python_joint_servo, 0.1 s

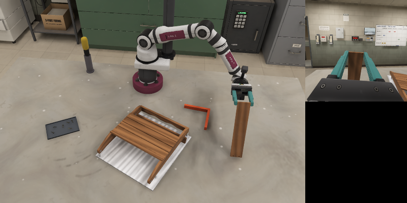R joints -73 62 81 -148 116 -70, 371 434 262, 96 -7 26, -5 -100 -8, 48. Camera 1177 185 997, -72 -10 -69, -13 99 0
arm.servo_j([-1.275, 1.082, 1.413, -2.581, 2.029, -1.219])
arm.gripper.move(0.048)

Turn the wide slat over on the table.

arm.servo_j([-1.335, 1.146, 1.460, -2.669, 2.137, -1.259])
arm.gripper.move(0.038)
